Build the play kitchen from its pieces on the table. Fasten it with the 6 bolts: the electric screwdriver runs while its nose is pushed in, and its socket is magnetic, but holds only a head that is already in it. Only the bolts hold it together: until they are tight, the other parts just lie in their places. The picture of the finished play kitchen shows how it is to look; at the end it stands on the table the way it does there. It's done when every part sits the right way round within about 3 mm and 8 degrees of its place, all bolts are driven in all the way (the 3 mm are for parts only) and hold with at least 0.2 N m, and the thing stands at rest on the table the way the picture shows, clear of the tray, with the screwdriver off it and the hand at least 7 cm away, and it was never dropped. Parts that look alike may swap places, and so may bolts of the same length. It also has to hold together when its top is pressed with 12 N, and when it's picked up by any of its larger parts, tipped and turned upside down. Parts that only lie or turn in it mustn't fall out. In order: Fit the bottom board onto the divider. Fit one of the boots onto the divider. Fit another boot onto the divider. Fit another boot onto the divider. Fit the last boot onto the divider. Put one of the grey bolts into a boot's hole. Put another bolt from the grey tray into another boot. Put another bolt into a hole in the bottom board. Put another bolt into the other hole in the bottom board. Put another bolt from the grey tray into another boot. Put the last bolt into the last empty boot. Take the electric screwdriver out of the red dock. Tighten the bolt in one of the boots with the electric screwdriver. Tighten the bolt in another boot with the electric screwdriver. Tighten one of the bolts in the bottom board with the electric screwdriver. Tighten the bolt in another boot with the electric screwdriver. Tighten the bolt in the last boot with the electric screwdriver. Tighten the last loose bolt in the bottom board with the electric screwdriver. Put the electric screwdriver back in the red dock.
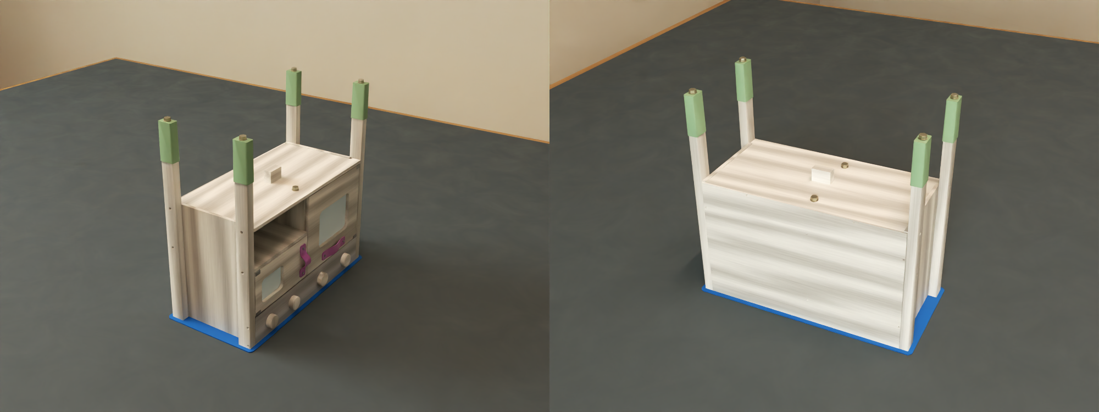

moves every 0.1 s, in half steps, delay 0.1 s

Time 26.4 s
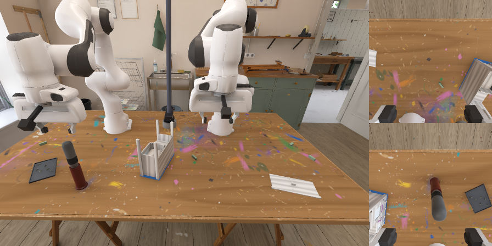C527 R395579379500600500400500502080e387491493 L530572385501600500400501502080e561489497

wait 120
L504500501
L513498502
L527498505
L548496510500504500500
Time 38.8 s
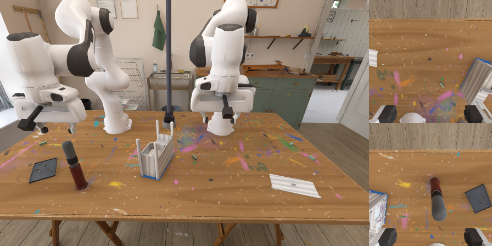C527 R395579379500600500400500502080e387491493 L531572385501600500400501502080e561489498

L565494513500510500460
L576492515500522500460
L578492517500530500460
L576494517500534500460
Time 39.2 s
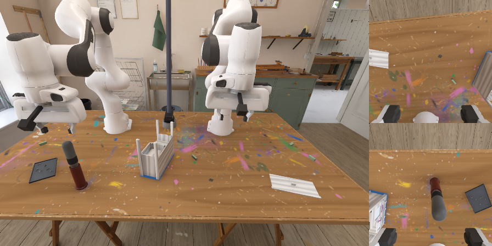C527 R395579379500600500400500502080e387491493 L546571388501600499401501514064e563488503

L570496516500534500467
L569496514500534500500
L567496515502534498500
L569494514500536498500
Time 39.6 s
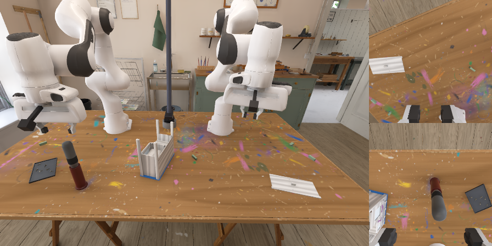C527 R395579379500600500400500502080e387491493 L561570391500600499408501540024e566488508

L571494514500536500500
L575496513500534500500
L573498514500534500500
L573500514500534500500
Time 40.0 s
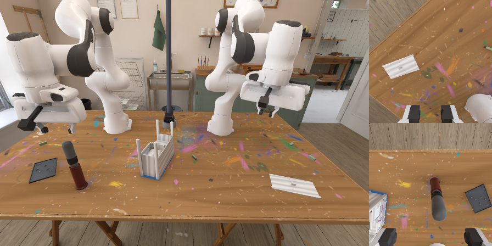C527 R395579379500600500400500502080e387491493 L576569394500600499422501563024e568488511

L573500514500532498500
L575504513500526498500
L571506514500520500500
L559512512500512500500
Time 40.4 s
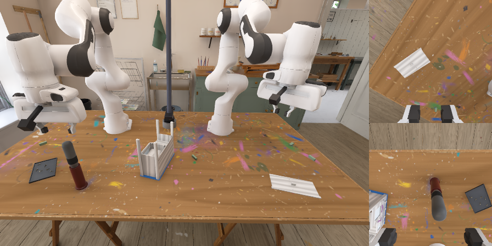C527 R395579379500600500400500502080e387491493 L592569397500600499439501579024e570488512

L544514511
L526518508
L513514504
L504508501
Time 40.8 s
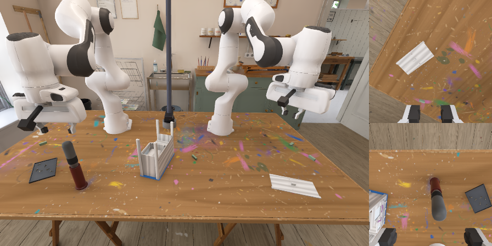C527 R395579379500600500400500502080e387491493 L600572399500600499441501581024e572488512

L502502500
hold
hold
hold
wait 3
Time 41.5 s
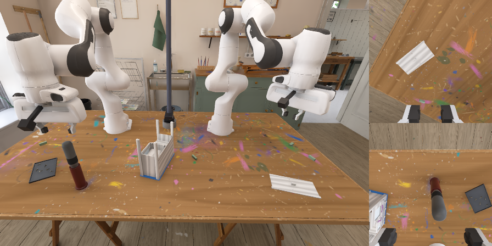C527 R395579379500600500400500502080e387491493 L600573399501600499441501581024e572488511

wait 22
L504508499
L508520499
L515538495502504500500
L521552490502506498500
L527568489505514493500
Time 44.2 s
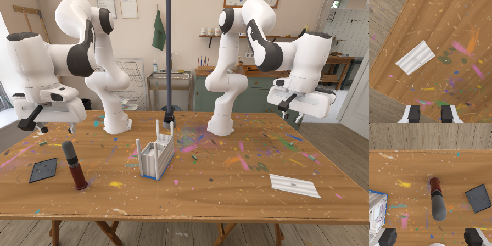C527 R395579379500600500400500502080e387491493 L602577398501600499442501582024e572488509

L529572491505524491500
L527570491506530489500
L525562492506530487500
L525560492506532487500
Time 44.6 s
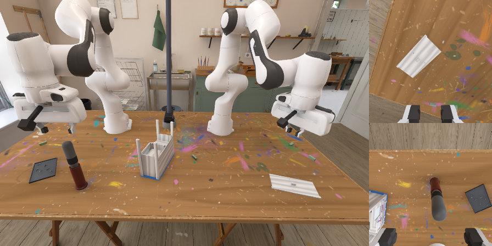C527 R395579379500600500400500502080e387491493 L607592396507600502456501590024e572489498

L525560492504532487500
L523562492502532486500
L523562490502530486500
L521562492502530486500
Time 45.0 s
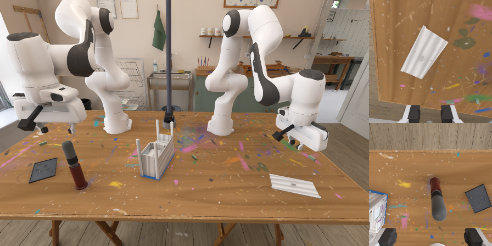C527 R395579379500600500400500502080e387491493 L612605394517598503479501598024e573492488

L521562492502532486500
L521562492500532486500
L521564492498532486500
L519566493498532486500
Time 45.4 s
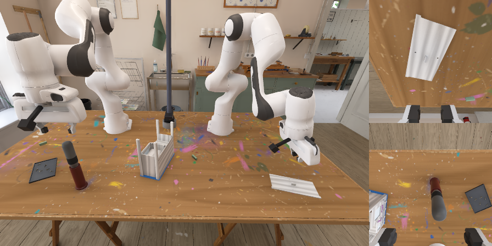C527 R395579379500600500400500502080e387491493 L617618393527596499502500600024e573496478

L517566493498530486500
L515566493496524489500
L515566495496520490500
L511560496499512494500
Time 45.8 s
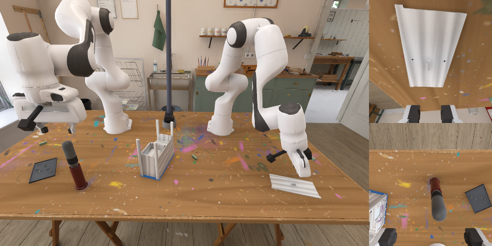C527 R395579379500600500400500502080e387491493 L620632391535593491524500597024e574503466

L507550495
L503534495498502498500
L500524500
L500512500
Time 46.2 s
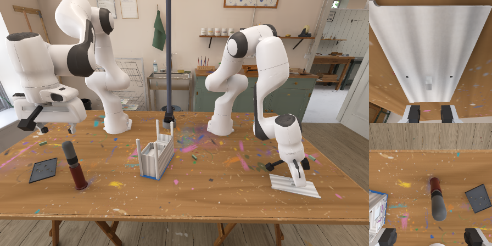C527 R395579379500600500400500502080e387491493 L622643391537592488529500596024e573511457

hold
L500500500
hold
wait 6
L500504500
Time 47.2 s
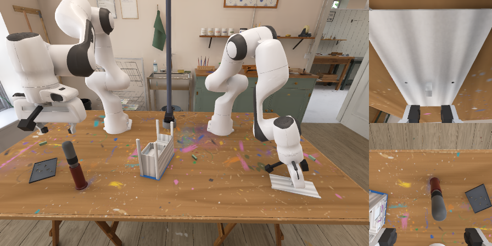C527 R395579379500600500400500502080e387491493 L622645391537592488530501595024e572512455

L500510500
L500516498
L502520498500498500500
L502520498
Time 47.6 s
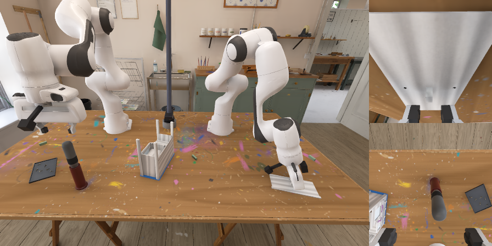C527 R395579379500600500400500502080e387491493 L622647390537592488529501596024e572513454

L500518500
L498512498
L500508500
hold
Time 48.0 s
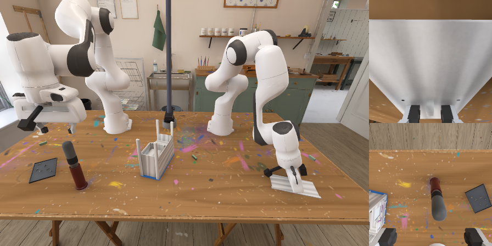C527 R395579379500600500400500502080e387491493 L622651390537592488529500596024e572516451

L500500500
L500500500500500500476
hold
L500500500
hold
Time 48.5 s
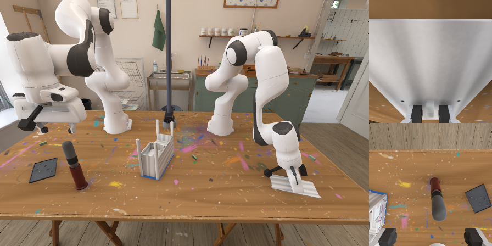C527 R395579379500600500400500502080e387491493 L622651390537592488529501596011e572516451

hold
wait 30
L500496500
L500484498
L502468498
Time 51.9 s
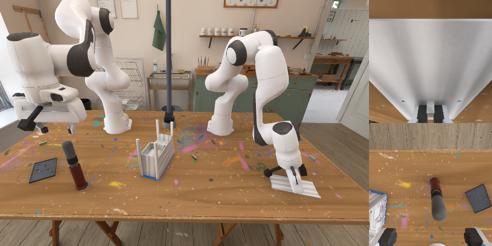C527 R395579379500600500400500502080e387491493 L622651390537592488529500596007e572516451

L500446500
L490430504500502502500
L462422504500506502500
L437428509503510504500
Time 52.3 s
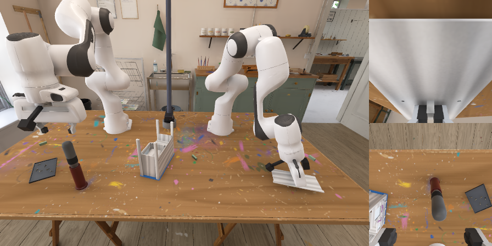C527 R395579379500600500400500502080e387491493 L621640390537592488529501596007e573508459

L419438512503514504500
L414448517503518506500
L408454518503524508500
L408458520506526509500
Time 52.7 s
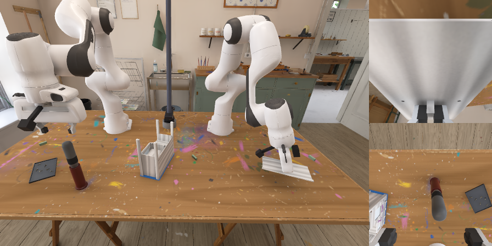C527 R395579379500600500400500502080e387491493 L606626393533593485539501592007e571498474

L406460518506528509500
L408462518506530509500
L408464518506532509500
L406466520508532509500
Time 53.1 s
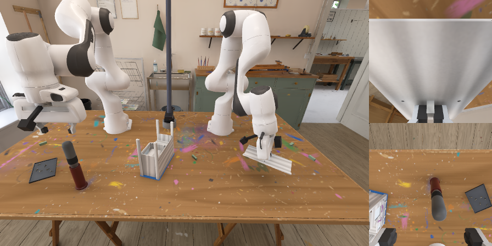C527 R395579379500600500400500502080e387491493 L587618397525595482557501582007e569492488

L406464522507532507500
L408464520507532507500
L410466518510530508500
L410466518509530507500
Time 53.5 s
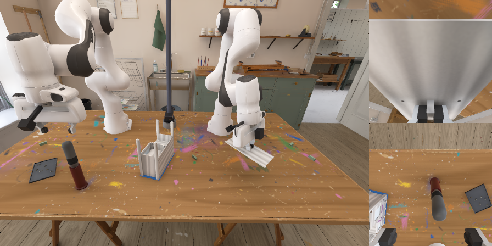C527 R395579379500600500400500502080e387491493 L567610402515597482575501566007e567489500

L410466520509530507500
L408466520509532507500
L410466520509532507500
L410466520509530505500e507500517
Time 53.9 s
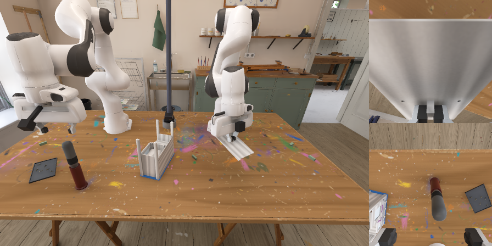C527 R395579379500600500400500502080e387491493 L548603407507599486588500547007e567488507

L410464518509530505500
L409464516511532504500
L408466518511532502500
L408470520511530502500
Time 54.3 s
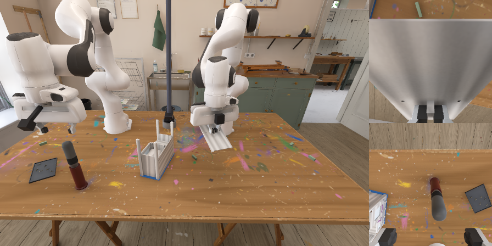C527 R395579379500600500400500502080e387491493 L529595411502600491597501525007e568488510

L408470522511530502500
L408470520511530502500
L408470518510530500500
L410472518510530500500
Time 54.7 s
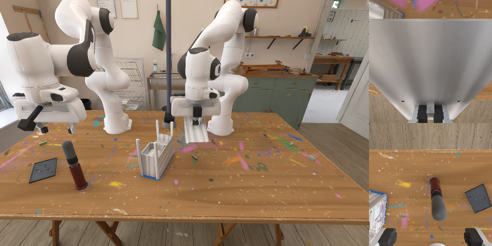C527 R395579379500600500400500502080e387491493 L510588416500600499600500502007e565488509

L410472520510528500500
L408472520508526501500
L408474518506520499500
L412478517504516499500
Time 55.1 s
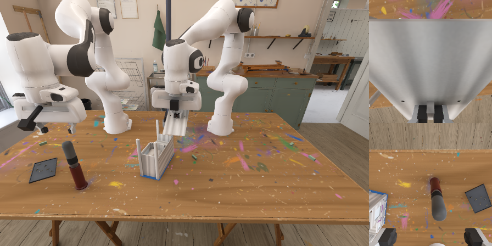C527 R395579379500600500400500502080e387491493 L490582420501600505598500481007e559488504

L418482516504512499500
L425496515504508501500
L445524511502504502500
L465548510500502500500
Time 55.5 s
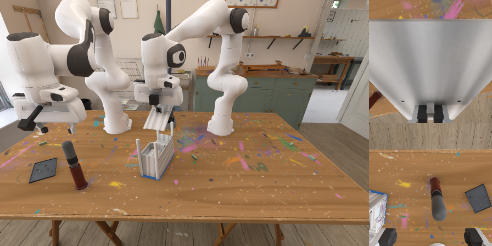C527 R395579379500600500400500502080e387491493 L473579424502600508596500472007e552490499

L485562505
L494564503
L500562502
L500554500496502503500
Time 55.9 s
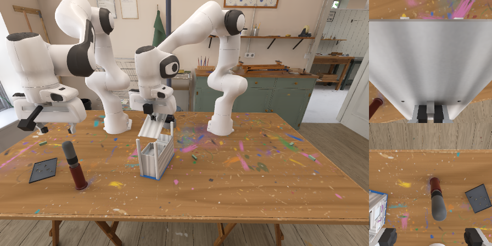C527 R395579379500600500400500502080e387491493 L468591425503600509596500471007e547492495

L500548498492502503500
L500544498490500504500
L500540498489498504500
L500534498489500504500
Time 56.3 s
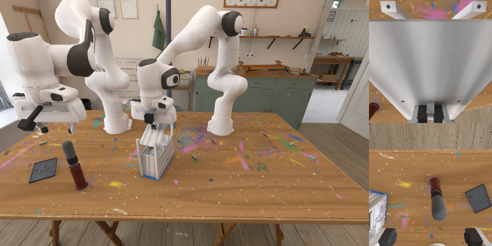C527 R395579379500600500400500502080e387491493 L468601425501600505596501471007e544493492

L500526500490500502500
L500524502492500501500
L500522500
L500518500496500501500
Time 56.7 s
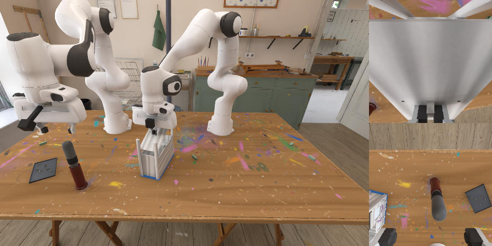C527 R395579379500600500400500502080e387491493 L467608425499600498596500471007e543494491

L500512500498500500500
L498508500
hold
hold
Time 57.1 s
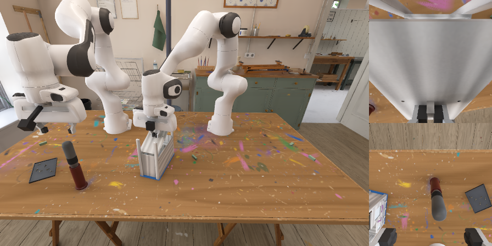C527 R395579379500600500400500502080e387491493 L467611425498600496596500471007e541495490

hold
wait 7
L500502500498500500500
L500508502494500503500
L502512502490500504500
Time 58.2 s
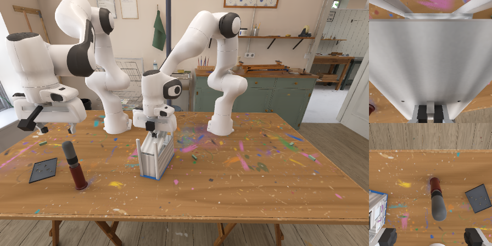C527 R395579379500600500400500502080e387491493 L467611425498600496596500471007e541495490

L502512502489502504500
L500510502490502504500
L500510502492500501500
L500512502492500501500
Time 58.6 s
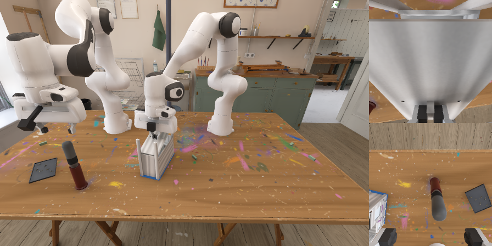C527 R395579379500600500400500502080e387491493 L467614426495599489595501470007e541495491

L502512502492500503500
L502512502492500503500
L502512502490500504500
L500512500488500502500
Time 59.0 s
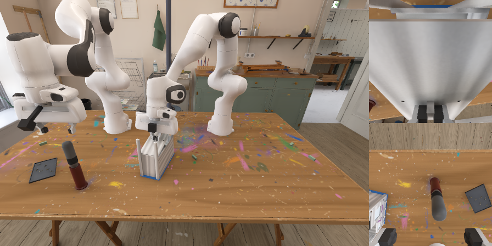C527 R395579379500600500400500502080e387491493 L468616426494598483595501470007e541495490

L500512500488500502500
L500512500489500504500
L500512500489502504500
L500512500489502504500
